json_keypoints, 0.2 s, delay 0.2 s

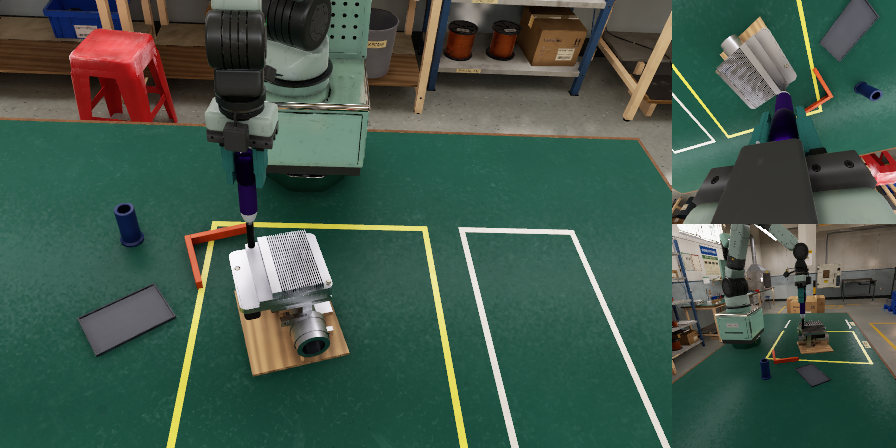R 401 -89 300, 0 -1 -100, -14 -99 1, 35. Camera 1090 14 869, -72 4 -70, 1 100 5
{"arm": {"points": [400.1, -87.9, 419.9, 404.5, -61.7, 299.8, 396.8, -115.6, 300.1]}}

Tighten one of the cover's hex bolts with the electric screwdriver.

{"arm": {"points": [400.3, -88.2, 420.0, 403.3, -66.0, 299.8, 396.4, -112.0, 300.2]}}
